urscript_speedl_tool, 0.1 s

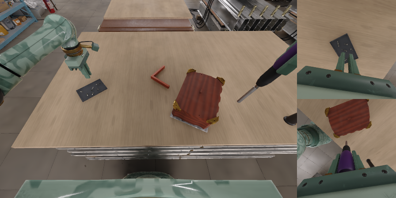R 329 183 225, 0 100 0, 50 0 86, 34. L -297 403 416, 0 100 -1, 0 -1 -100, 12. Base. Head 0 56. Camera 526, 0 83 56, 100 0 0

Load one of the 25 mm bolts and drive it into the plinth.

speedl(in_tool([0.000, 0.000, 0.000, 0.00, 0.00, 0.00]), a=5) # right
rq_move(198) # right
speedl(in_tool([0.044, -0.120, 0.102, -0.03, 0.01, -1.51]), a=5) # left
rq_move(228) # left
set_base([0.000, 0.000, 0.00])
set_head([0.00, 0.00])
